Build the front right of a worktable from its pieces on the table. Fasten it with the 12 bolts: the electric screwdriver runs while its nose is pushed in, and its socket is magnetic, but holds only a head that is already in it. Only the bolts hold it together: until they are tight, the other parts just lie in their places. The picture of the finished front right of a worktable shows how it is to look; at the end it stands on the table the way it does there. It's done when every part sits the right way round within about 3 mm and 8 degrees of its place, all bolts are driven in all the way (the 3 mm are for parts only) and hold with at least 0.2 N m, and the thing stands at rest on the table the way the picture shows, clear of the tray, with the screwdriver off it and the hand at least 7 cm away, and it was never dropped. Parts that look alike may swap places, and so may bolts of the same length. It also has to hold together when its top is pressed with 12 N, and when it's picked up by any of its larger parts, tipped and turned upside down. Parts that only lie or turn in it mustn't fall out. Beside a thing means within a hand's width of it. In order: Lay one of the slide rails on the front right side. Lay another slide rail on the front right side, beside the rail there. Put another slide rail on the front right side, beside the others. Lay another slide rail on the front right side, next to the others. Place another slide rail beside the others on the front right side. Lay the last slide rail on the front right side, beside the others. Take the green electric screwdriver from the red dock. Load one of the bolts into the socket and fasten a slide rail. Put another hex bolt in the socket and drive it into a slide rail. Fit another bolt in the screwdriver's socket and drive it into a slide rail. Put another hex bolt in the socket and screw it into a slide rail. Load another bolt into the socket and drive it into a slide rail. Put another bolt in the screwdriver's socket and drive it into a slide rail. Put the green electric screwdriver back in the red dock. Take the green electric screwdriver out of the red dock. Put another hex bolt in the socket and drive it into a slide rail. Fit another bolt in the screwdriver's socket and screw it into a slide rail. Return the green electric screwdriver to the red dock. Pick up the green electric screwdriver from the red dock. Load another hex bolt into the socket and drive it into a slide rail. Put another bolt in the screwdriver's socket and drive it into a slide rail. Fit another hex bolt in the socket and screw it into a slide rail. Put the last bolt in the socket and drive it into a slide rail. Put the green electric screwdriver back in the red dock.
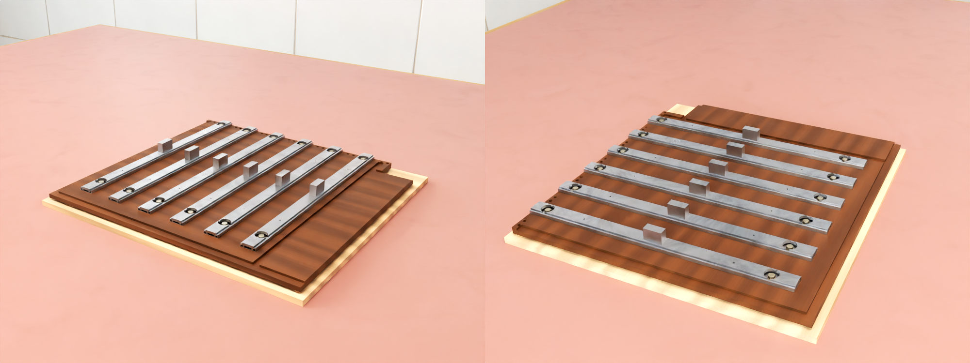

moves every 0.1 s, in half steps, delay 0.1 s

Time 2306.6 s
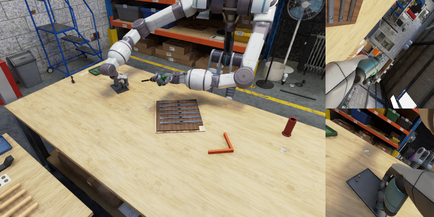C537 R416712595496600504563500577001t524543633i527573635m509554593e455617656 L488638526458413473535457584000t585383598i531440603m507448592e621660533

hold
R500500500
hold
hold
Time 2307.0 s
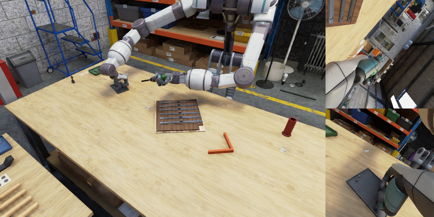C537 R416712595496600504563500577000t524543633i527573635m509554593e455617656 L488638526458413473535457584000t585383598i531440603m507448592e621660533

hold
hold
hold
hold
hold
hold
hold
hold
hold
hold
hold
hold
hold
Ri499501501
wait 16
R502502498
hold
hold
hold
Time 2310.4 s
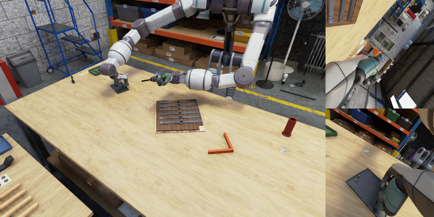C537 R416712594496600504563499577001t524543633i527574635m509554593e455617656 L488638526458413473535457584000t585383598i531440603m507448592e621660533

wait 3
Rt500503500i500498500
Rt500505500i501495500
hold
Rt500504500i501495500
Rt500503500i500495500
Rt500504500
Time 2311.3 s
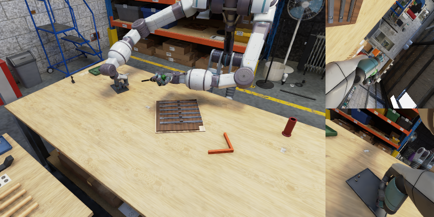C537 R416712594496600504563500577000t524548633i528568635m509554593e455617656 L488638526458413473535457584000t585383598i531440603m507448592e621660533

R500502500t500501499i500499499m500500499
Rt500502499i500498499m500499496
R500504500t500502499
Rm500499496
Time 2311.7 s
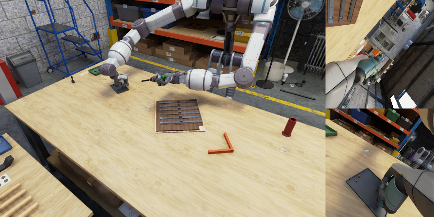C537 R416713594496600504563500577000t524550633i528566635m509554592e455618655 L488638526458413473535457584000t585383598i531440603m507448592e621660533

Rm500500496
Rm500500496
Rm500500497
Rm500501497
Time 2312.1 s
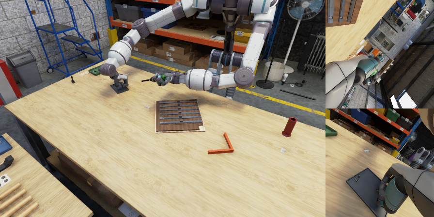C537 R416713594495600504563500577000t524550633i528565634m509554587e455618655 L488638526458413473535457584000t585383598i531440603m507448592e621660533

hold
hold
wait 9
Re524550505
hold
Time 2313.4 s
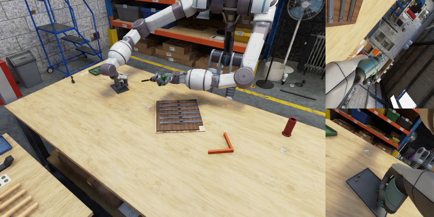C537 R416712594495600504563500577000t524550633i528565635m509555584e455618655 L488638526458413473535457584000t585383598i531440603m507448592e621660533

R501500504
R498490502t501502499i500499500e495488503
R500484500
R500480500e489478505
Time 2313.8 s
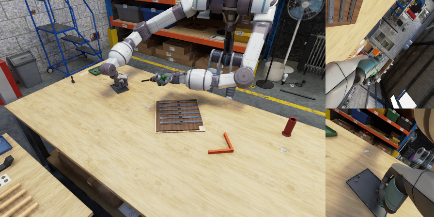C537 R416711594495600504563500577000t524550633i528565635m509555584e458623657 L488638526458413473535457584000t585383598i531440603m507448592e621660533

hold
R500494500
hold
R500500500
hold
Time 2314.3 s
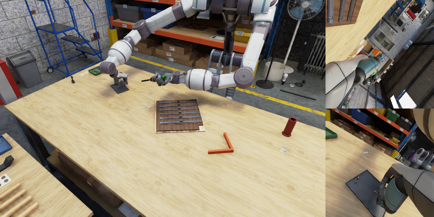C537 R416709594495600504563500577000t524550633i528564635m509555584e457620657 L488638526458413473535457584000t585383598i531440603m507448592e621660533

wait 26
R500500498t500500499i500501500m500500502
R499500496t500496500i499506501m500500506e496492493
R499500496t500493500i499509501
Rm499502504
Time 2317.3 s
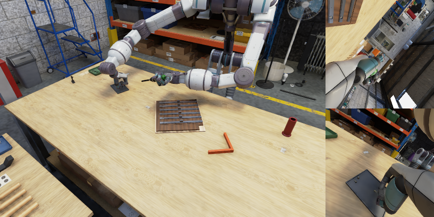C537 R416709594495600504563500577000t524548633i527568635m509554588e456619657 L488638526458413473535457584000t585383598i531440603m507448592e621660533

Rm499500503
Rm500499503
Rm500499502
Rm500500501
R500500500m500500501
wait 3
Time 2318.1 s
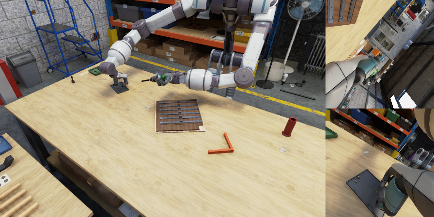C537 R415709594496600504563500577000t524543633i527574636m509554593e456619656 L488638526458413473535457584000t585383598i531440603m507448592e621660533

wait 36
R497502503
R495504505
R493506506e496492499
R493506506
R495506503
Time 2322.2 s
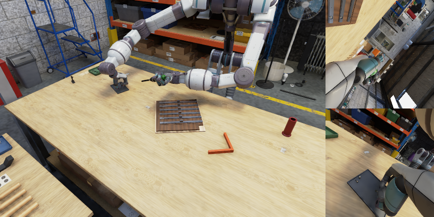C537 R415710594496600504563499577000t524543633i527574636m509554593e456618656 L488638526458413473535457584000t585383598i531440603m507448592e621660533

R496508501e499494494
R498510500500500502500
R500508500
R502510502
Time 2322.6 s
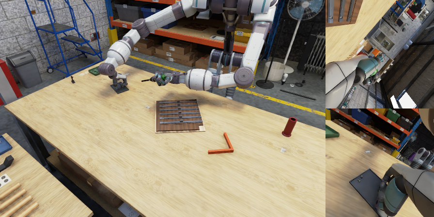C537 R413712595495600504563500577000t524543633i527574636m509554593e455617655 L488638526458413473535458584000t585383598i531440603m507448592e621660533

R500500500
hold
hold
hold
hold
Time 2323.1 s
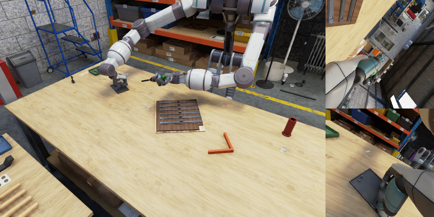C537 R413712595495600505563500577000t524543633i527573635m509554593e456618655 L488638526458413473535457584000t585383598i531440603m507448592e621660533

hold
Ri499501501
hold
hold
hold
hold
hold
hold
hold
hold
hold
hold
hold
hold
hold
Ri499502501
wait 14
R500500502
R498500502
R498500500
hold
Ri499500500
hold
Ri500499500
hold
Rt500503501i500496500
Rt500504500i500495500
